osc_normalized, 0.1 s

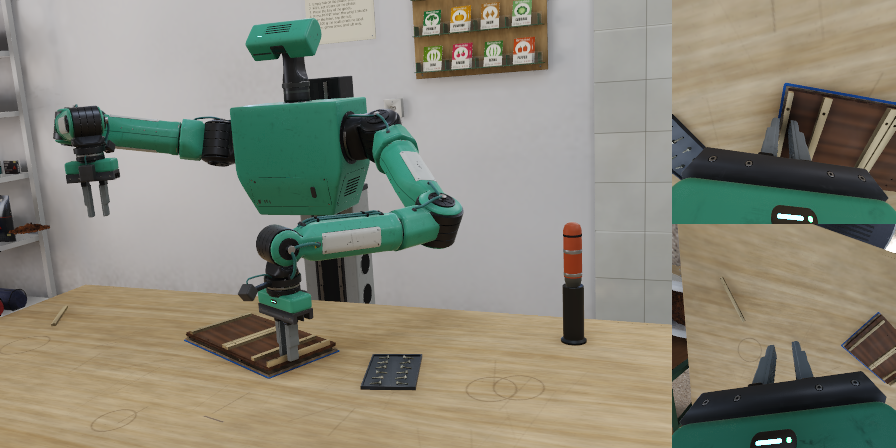R 538 -292 272, 0 1 -100, -42 91 1, 24. L 682 273 32, 0 -1 -100, -42 -91 0, 14. Base. Camera 1797 937 528, -88 -43 -19, -42 90 -8

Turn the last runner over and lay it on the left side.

[0.001, -0.020, -0.019, -0.001, -0.012, -0.070, 0.57, 0.000, 0.001, 0.037, 0.000, 0.000, 0.000, 0.74, 0.000, 0.000, 0.000]
